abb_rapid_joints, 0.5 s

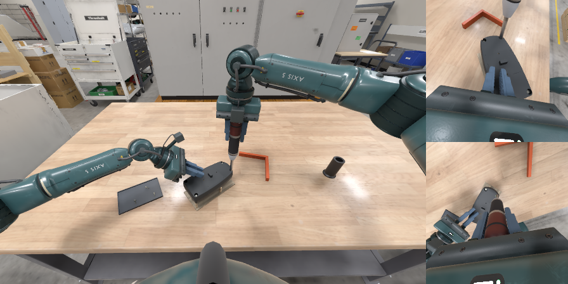R joints 100 21 -89 83 -82 96 -108, 497 -67 990, 1 0 -100, -17 -99 0, 34. L joints 58 45 -71 101 -83 46 -41, 475 47 851, 13 -77 -63, -99 -17 -1, 12. Torso joints 338. Base. Head 0 39. Camera 113 0 1278, 78 0 -63, 0 -100 0
T_ROB_R: MoveAbsJ [99.7,21.1,-88.8,83.1,-81.9,95.6,-107.8], vmax, fine, tool0;
T_ROB_R: g_MoveTo 33.5;
T_ROB_L: MoveAbsJ [57.7,44.7,-71.5,100.6,-82.7,45.7,-40.8], vmax, fine, tool0;
T_ROB_L: g_MoveTo 11.7;
Set_torso [338.1];
Set_base [0.0,0.0,0.0];
Set_head [0.0,38.9];

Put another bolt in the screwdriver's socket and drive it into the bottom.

T_ROB_R: MoveAbsJ [99.2,21.1,-89.1,83.0,-82.3,95.0,-108.0], vmax, fine, tool0;
T_ROB_R: g_MoveTo 0.0;
T_ROB_L: MoveAbsJ [57.5,44.3,-72.0,100.0,-83.1,46.1,-40.8], vmax, fine, tool0;
